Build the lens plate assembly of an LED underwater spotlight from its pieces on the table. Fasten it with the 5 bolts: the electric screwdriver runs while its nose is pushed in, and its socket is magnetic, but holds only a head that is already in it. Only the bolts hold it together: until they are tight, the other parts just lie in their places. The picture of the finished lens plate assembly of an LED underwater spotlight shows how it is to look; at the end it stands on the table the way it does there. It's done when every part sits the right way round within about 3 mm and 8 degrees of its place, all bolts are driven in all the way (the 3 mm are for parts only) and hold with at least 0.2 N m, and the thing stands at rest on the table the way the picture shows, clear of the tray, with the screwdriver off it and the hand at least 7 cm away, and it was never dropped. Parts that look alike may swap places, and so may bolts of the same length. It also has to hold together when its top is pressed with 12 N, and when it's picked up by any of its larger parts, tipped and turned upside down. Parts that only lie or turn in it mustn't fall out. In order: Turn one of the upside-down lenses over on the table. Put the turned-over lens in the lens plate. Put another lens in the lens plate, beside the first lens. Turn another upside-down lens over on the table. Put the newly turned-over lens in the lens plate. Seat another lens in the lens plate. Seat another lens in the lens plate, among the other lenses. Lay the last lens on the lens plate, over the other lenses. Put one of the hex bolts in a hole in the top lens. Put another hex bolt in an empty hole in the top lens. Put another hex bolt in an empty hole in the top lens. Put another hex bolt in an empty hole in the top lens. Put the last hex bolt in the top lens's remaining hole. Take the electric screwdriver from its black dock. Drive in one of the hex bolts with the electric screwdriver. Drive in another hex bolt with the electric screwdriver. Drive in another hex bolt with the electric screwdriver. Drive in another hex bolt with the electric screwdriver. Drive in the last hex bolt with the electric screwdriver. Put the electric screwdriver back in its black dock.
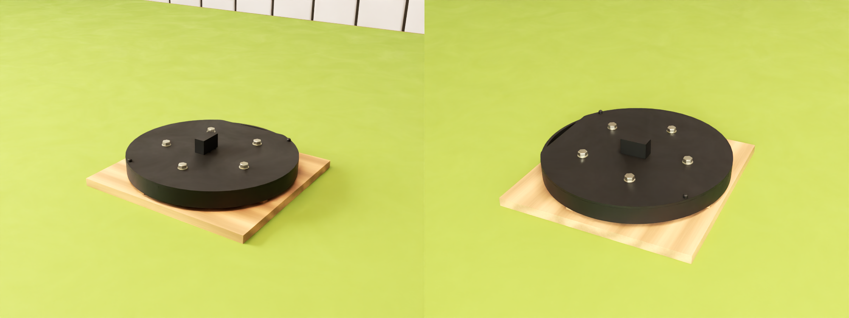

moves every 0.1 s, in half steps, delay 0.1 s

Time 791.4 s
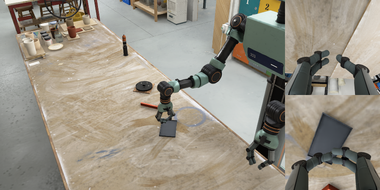C535 R517762560499600500407499464000t500490629i512506631m488506630e588706597 L602720436473593474562496421017t500518646i512484646m488484646e685707466

R470478585501440498500
R468492599500438500500
R469496601500438500500
R468496603500436500500
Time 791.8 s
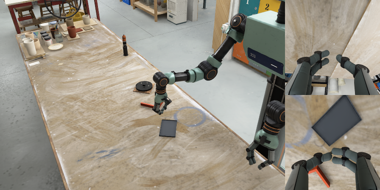C535 R512757576500600500430500429000t500490629i512506631m488506630e584706608 L602720436473593475562496421017t500518646i512484646m488484646e685707466

R469498601500438500500
R469500599500438500500
R468498599500436500500
R467498601500436500500
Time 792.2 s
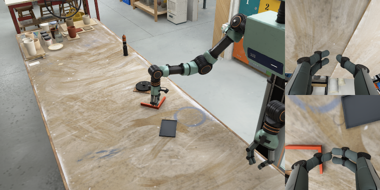C535 R505757597500600500468500405000t500490629i512506631m488506630e580703623 L602720436473593474562496421017t500518646i512484646m488484646e685707466

R469498601500436500500
R474500591500442500500
R476500579500450500500
R483498560502462501500
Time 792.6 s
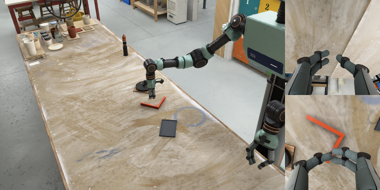C535 R498757617500600500512500401000t500490629i512506631m488506630e576698634 L602720436473593474562496421017t500518646i512484646m488484646e685707466

R487496540501474503500
R496496520499486502500
hold
hold
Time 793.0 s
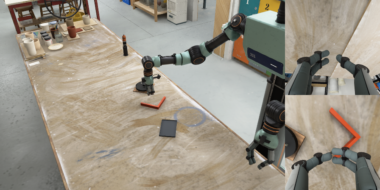C535 R494757626500600500532500405000t500490629i512506631m488506630e574695637 L602720436473593474562496421017t500518646i512484646m488484646e685707466

hold
hold
hold
R502498501
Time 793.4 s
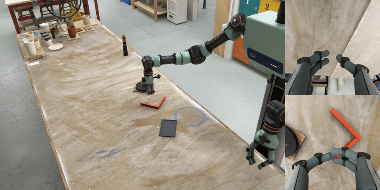C535 R495757626500600500533500405000t500491629i512506631m488506630e574695637 L602720436473593474562496421017t500518646i512484646m488484646e685707466

hold
hold
B500493500
B500481500
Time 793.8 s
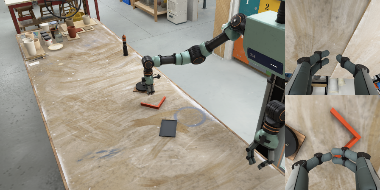C535 R494757626500600500532500405000t500491629i512506631m488506630e574695637 L602720436473593474562496421017t500518646i512484646m488484646e685707466

B500466500
B500453500
B500444500
B500438500
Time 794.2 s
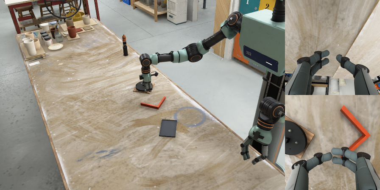C535 R489756636500600500532500405000t500491629i512506631m488506630e568694648 L597720446473593475562497421017t500518646i512484646m488484646e679707477

B500436500
B500440500
B501447500
B501458500
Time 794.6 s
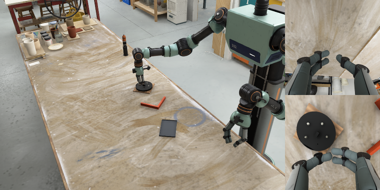C535 R477757660500600500532500405000t500491629i512506631m488506630e556695671 L585720470473593474562496421017t500518646i512484646m488484646e668707500

B500470500
B500485500
hold
hold
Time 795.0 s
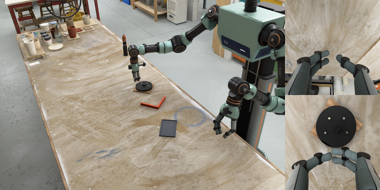C535 R470757673500600499532499405000t500491629i512506631m488506630e550695683 L578720482473593474562496421017t500518646i512484646m488484646e662706511

hold
hold
hold
hold
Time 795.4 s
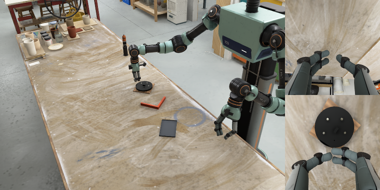C535 R471757671500600500533500405000t500491629i512506631m488506630e550695682 L579720481473593475562496421017t500518646i512484646m488484646e661707511

hold
hold
hold
hold
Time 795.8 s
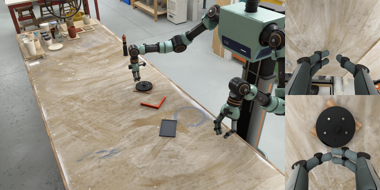C535 R471757672500600500532500405000t500491629i512506631m488506630e550695682 L579720481473593474562496421017t500518646i512484646m488484646e661707511

hold
hold
hold
hold
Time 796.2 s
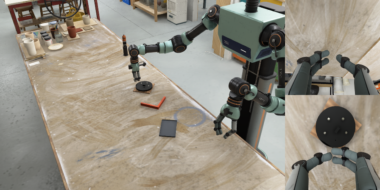C535 R471757672500600500532500405000t500491629i512506631m488506630e550695682 L579720481473593474562496421017t500518646i512484646m488484646e661707511

hold
R502504501
R504514499
R504524499
R504530499
R503530499
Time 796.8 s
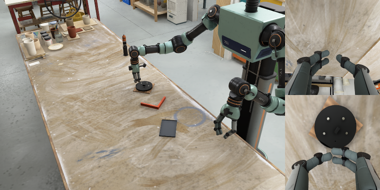C535 R471760672500600500533500405000t500491629i512506631m488506630e550695682 L579720481473593474562496421017t500518646i512484646m488484646e661707511

R503528499
R501520498
R503512499
hold
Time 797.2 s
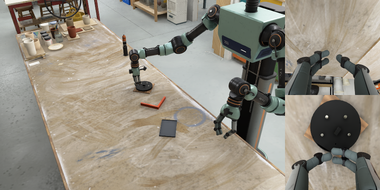C535 R471766671500600500532500405000t500491629i512506631m488506630e550695679 L579720481473593474562496421017t500518646i512484646m488484646e661707511

hold
hold
hold
hold
hold
hold
hold
hold
R502498501
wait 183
R502494501m500501500
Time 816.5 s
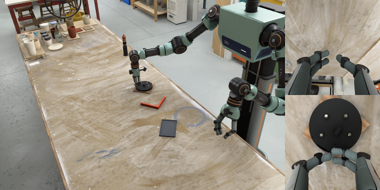C535 R471767671500600500532500405000t500491629i512506631m488506630e550695679 L579720481473593474562496421017t500518646i512484646m488484646e661707511

R502490501t500497501i500504500m500504501
R503484497500498500500t500495501i500507500m500507501
R505480491500496500500t500494501i500508500m500507501
R511476474500494500500t500496500m500505500
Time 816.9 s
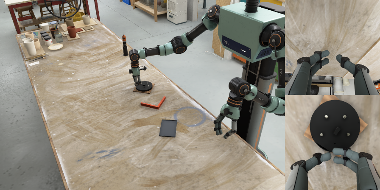C535 R471765671500600500533500406005t500488630i512510631m488510631e550695680 L579720481473593474562496421017t500518646i512484646m488484646e661707511

R517478455500490500500
R522482434500486500500
R528490416500482500500
R532494403500480500500
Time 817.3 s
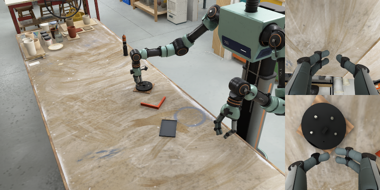C535 R475761660500600500541500409012t500485629i512514631m488514631e552698678 L579720481473593474562496421017t500518646i512484646m488484646e661707511

R535498400500478500500
R535498400500478500500
R535500400500480500500
R531498407500480500500
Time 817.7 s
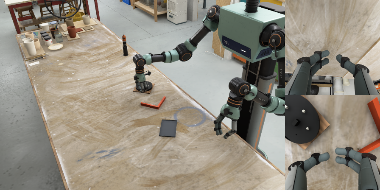C535 R481761640500600500554500416012t500485629i512514631m488514631e557703667 L579720481473593474562496421017t500518646i512484646m488484646e661707511

R529498413500480500500
R524500426500484500500
R521504442500488500500
R514506463500492500500
